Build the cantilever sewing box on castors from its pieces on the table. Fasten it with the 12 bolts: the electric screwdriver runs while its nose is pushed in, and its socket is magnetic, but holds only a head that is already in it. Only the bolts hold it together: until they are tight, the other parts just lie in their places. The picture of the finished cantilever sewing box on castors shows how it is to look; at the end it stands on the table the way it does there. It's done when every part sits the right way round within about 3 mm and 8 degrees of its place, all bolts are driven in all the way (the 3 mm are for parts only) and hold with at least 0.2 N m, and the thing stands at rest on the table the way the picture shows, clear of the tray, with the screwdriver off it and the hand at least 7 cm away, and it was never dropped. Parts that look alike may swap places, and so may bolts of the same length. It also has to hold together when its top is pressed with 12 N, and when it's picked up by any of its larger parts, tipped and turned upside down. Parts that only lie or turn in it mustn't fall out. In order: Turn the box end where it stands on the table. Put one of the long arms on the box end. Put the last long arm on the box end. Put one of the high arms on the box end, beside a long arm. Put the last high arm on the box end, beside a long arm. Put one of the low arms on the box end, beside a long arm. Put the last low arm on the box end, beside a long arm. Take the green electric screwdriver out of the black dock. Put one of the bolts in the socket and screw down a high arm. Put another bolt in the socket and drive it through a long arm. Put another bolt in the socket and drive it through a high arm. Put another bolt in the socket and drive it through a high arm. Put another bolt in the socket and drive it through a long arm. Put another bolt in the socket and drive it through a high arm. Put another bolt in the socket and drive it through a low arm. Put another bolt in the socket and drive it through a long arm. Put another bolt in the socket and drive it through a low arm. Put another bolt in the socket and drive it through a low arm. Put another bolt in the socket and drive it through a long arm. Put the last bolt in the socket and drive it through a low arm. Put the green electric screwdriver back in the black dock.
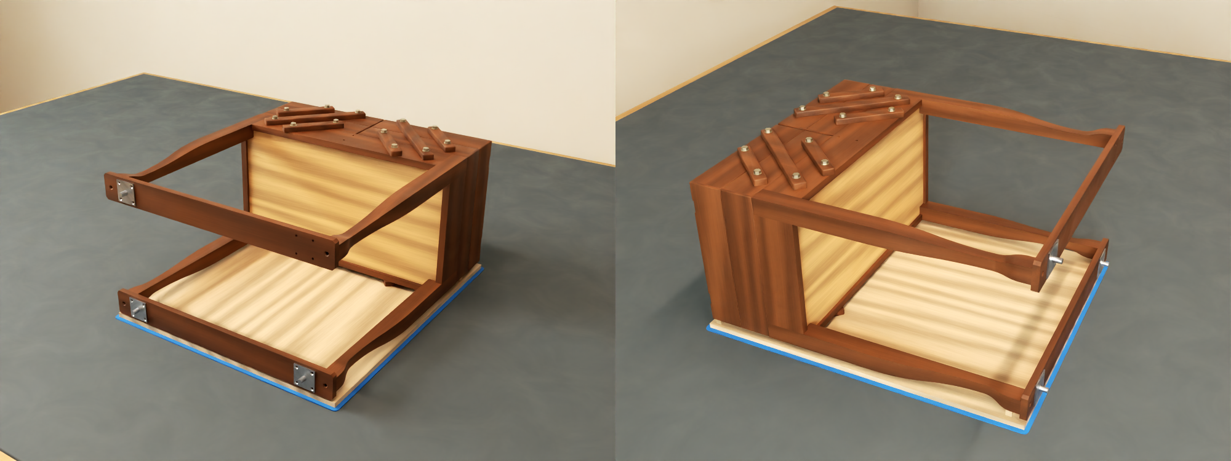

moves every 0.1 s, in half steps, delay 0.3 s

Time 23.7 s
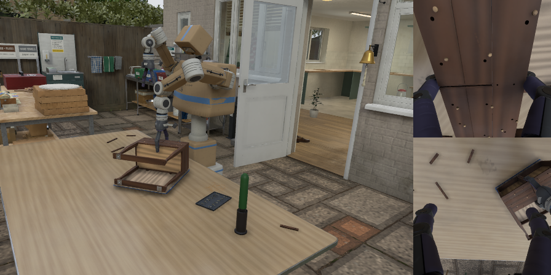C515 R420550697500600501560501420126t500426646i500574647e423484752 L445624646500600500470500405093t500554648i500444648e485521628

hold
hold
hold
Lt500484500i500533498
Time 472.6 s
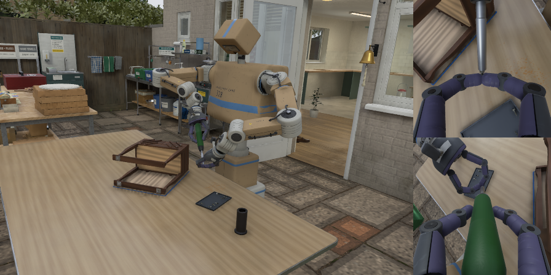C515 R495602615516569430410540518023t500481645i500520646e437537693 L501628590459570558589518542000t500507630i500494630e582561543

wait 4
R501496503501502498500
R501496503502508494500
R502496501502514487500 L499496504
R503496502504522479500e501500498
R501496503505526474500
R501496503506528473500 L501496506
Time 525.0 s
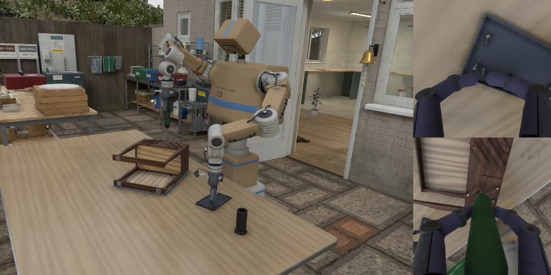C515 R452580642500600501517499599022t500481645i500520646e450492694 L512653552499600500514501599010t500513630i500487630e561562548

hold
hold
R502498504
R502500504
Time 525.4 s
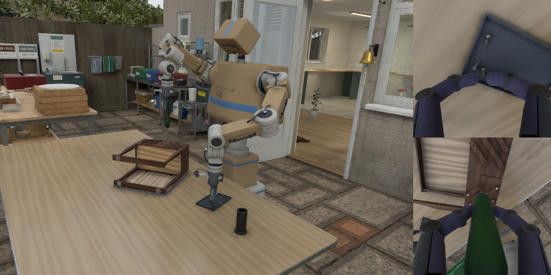C515 R452579642500600501517499599023t500481645i500520646e450492694 L512653552499600499514501599010t500513630i500487630e561562548

R501500503
R501500503
R501500503
hold
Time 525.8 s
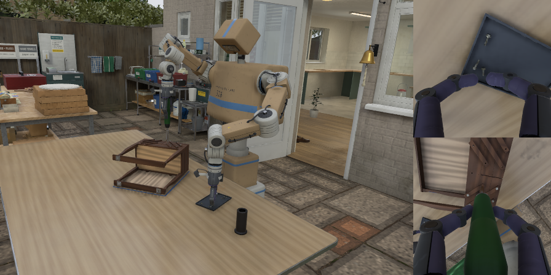C515 R452580642500600501517499599023t500481645i500520646e450492694 L512653552499600499514501599010t500513630i500487630e561562548

R501498503
hold
hold
hold
hold
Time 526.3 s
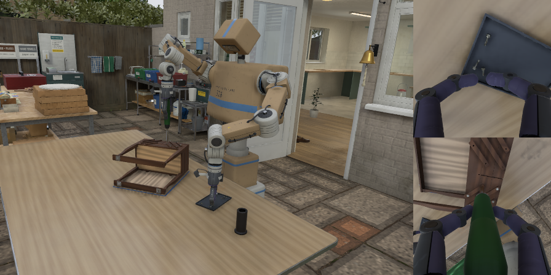C515 R452581641500600501517499599023t500481645i500520646e450493694 L512653552499600499514501599010t500513630i500487630e561562548

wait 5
R502502504
R502510504
R501514503
R501516503
R501516506
R501512506
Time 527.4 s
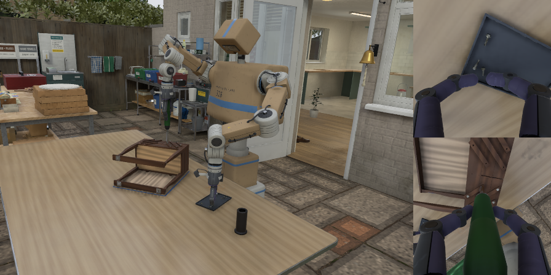C515 R452582641500600501517499599022t500481645i500520646e449494693 L512653552499600499514501599010t500513630i500487630e561562548

R499514504
R499516504
Ri500460478
R501514506
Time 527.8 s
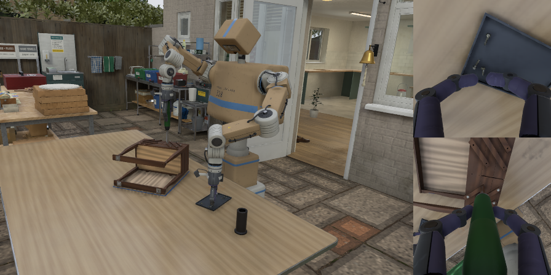C515 R452583641499600501517499599022t500481645i500520646e449494693 L512653552499600500514501599010t500513630i500487630e561562548

hold
hold
Re488524492
R501516506
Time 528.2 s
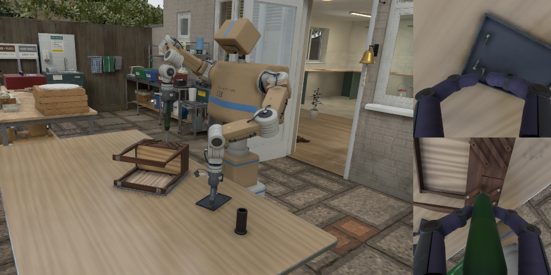C515 R452583641499600501517499599022t500482645i500520646e449495693 L512653552499600500514501599010t500513630i500487630e561562548

hold
hold
hold
R501516506 L503502502498502499500
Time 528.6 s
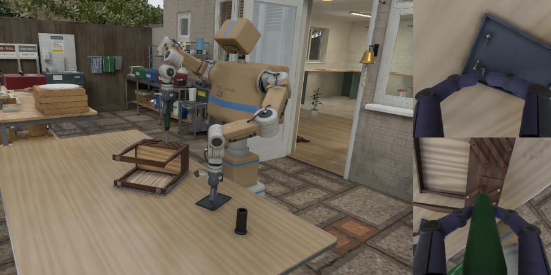C515 R452584641499600501517499599022t500482645i500521646e448496693 L512653552499600499514501599010t500513630i500487630e561562548

L505508503497504498500
R501516506 L505512503496506499500
L505512503496506499500
R501516506 L504512501497504501500
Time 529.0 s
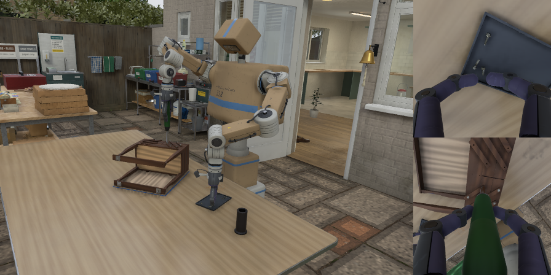C515 R452584641499600501517499599022t500482645i500521646e448496693 L513654552500600499515501599010t500513630i500487630e561563549

L503510502
R501516506 L502508501
L501506503
hold
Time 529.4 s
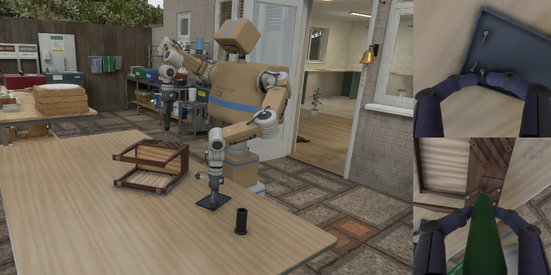C515 R452584641499600501517499599022t500482645i500521646e448497693 L514657552500600497519503598010t500513630i500487630e561564549

R501518506 L501502503t500501500
hold
hold
Li500500501
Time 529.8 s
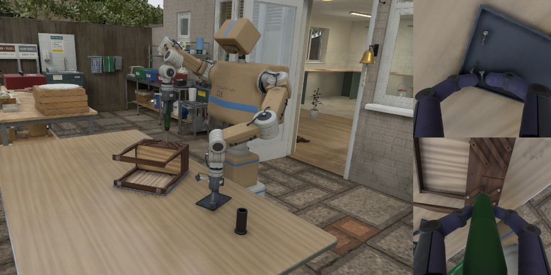C515 R452584641499600501517499599022t500482645i500521646e447497693 L514658552500600497518503598009t500513629i500487630e561565550

Lt500502502
Li500499501
hold
Lt500501501i500501500
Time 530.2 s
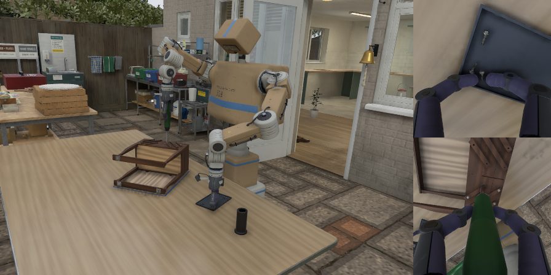C515 R452584641499600501517499599022t500482645i500521646e447497693 L514658552500600497518503598009t500513629i500487630e561565550

L502502504t500498500i500504499
Lt500497499i500506497
L501504503
R501516506 Lt500498500i500504499
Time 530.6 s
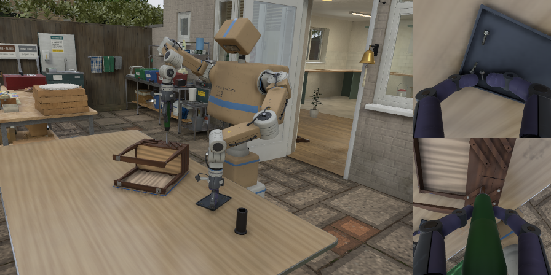C515 R452584641499600501517499599022t500482645i500521646e447497693 L514658552500600497518503598009t500513629i500488630e561565550

Li500502500
R501516506 Lt500499501
R501518506 L501498503t500498501i500502500
hold
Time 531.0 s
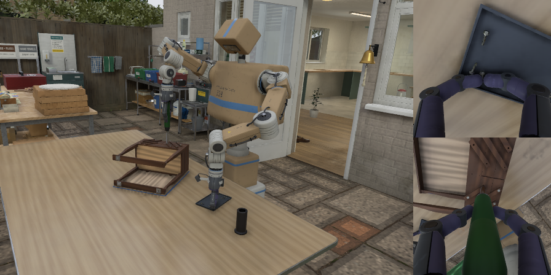C515 R452584641499600501517499599022t500482645i500521646e447497693 L513659552500600497518503598000t500510627i500494628e561565550

L502496501
L502492501t500498500i500503499
L501490503
L499488504t500498499i500504498
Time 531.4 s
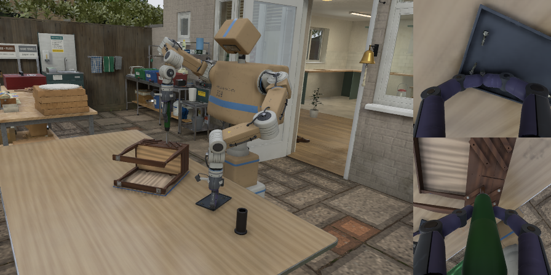C515 R452584641499600501517499599022t500482645i500521646e447497693 L514658552500600497518503598000t500509628i500494628e561565550

L501488503t500498499
L501490503
L499492502
hold
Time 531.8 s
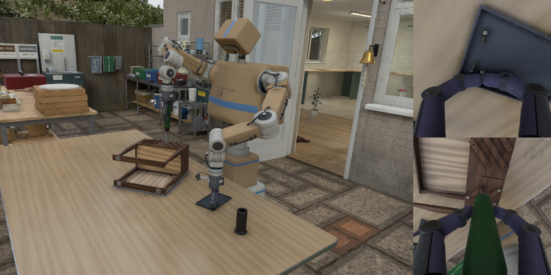C515 R452584641499600501517499599022t500482645i500521646e447497693 L514657552500600497518503598000t500508628i500494629e561564549

hold
R501518506 L501498503
hold
L501496503t500496498i500507496
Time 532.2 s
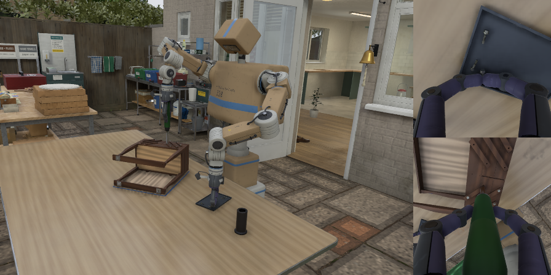C515 R452584641499600501517499599022t500482645i500521646e447497693 L514656552500600497518503598000t500508628i500494629e561564549

L501492503t500492496i500512493
L501486503t500490494i500515490
L502484501
L500484500t500490494i500516489
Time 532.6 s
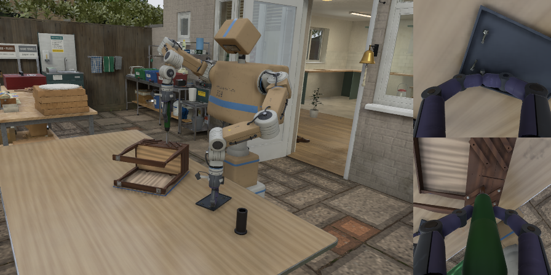C515 R452585641499600501517499599022t500482645i500521646e447497693 L514656552500600497518503598000t500508629i500494629e561564549

L499486502
L501488503
L502492504
hold
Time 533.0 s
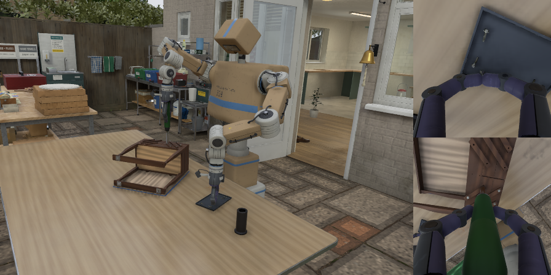C515 R452585641499600501517499599022t500482645i500521646e447497693 L513653552500600497518503598000t500507629i500494630e562563548

Lt500491494i500515489
Lt500494496i500512492
Lt500497498i500508495
Lt500499499i500504497
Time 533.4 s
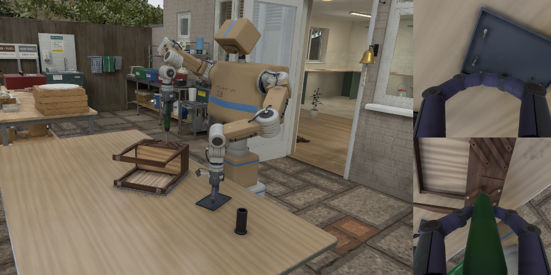C515 R452585641499600501517499599022t500482645i500521646e447497693 L514653552500600497518503598000t500507629i500494630e562563548

hold
hold
Li500504497
hold
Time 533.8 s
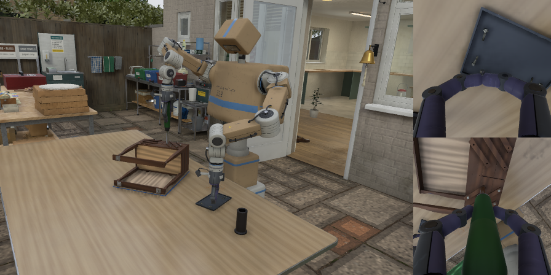C515 R452585641499600501517499599022t500482645i500521646e447497693 L514653552500600497518503598000t500507629i500494630e562563548

hold
Li500504498
hold
hold
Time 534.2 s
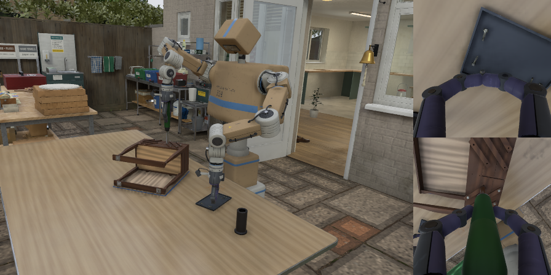C515 R452585641499600501517499599022t500482645i500521646e447497693 L514653552500600497518503598000t500507629i500495629e562563548

hold
hold
hold
hold
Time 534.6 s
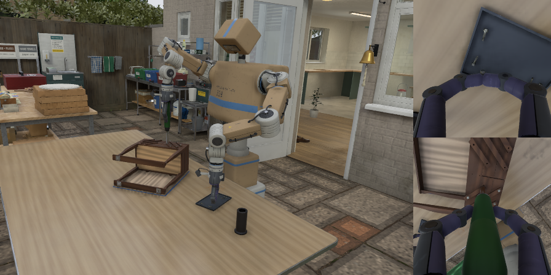C515 R452585641499600501517499599022t500482645i500521646e447497693 L514653552500600497518503598000t500507629i500495629e562563548

Lt500498500
hold
Li500504497
Li500505497
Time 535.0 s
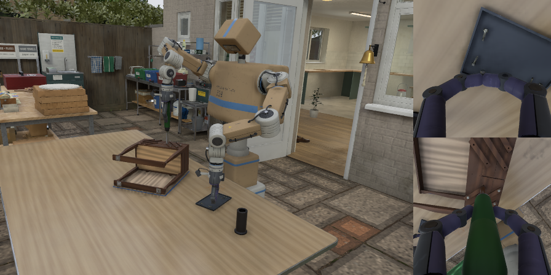C515 R452585641499600501517499599022t500482645i500521646e447497693 L514653552500600497518503598000t500507629i500495629e562563548

hold
hold
hold
hold
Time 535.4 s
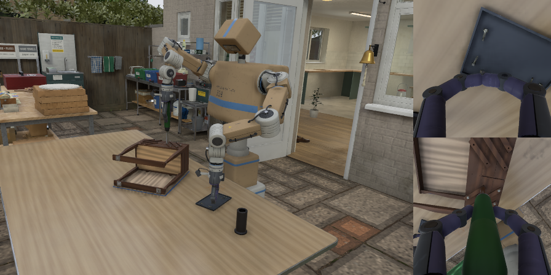C515 R452585641499600501517499599022t500482645i500521646e447497693 L514653552500600497518503598000t500507629i500495630e562563548

hold
hold
hold
hold
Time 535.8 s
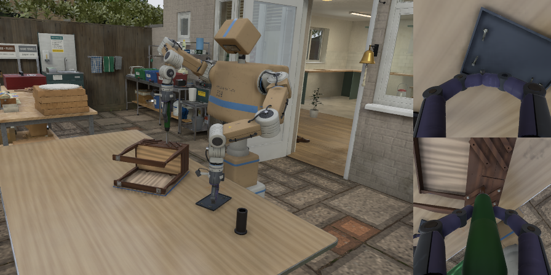C515 R452585641499600501517499599022t500482645i500521646e447497693 L514653552500600497518503598000t500507629i500495630e562563548

hold
hold
hold
hold
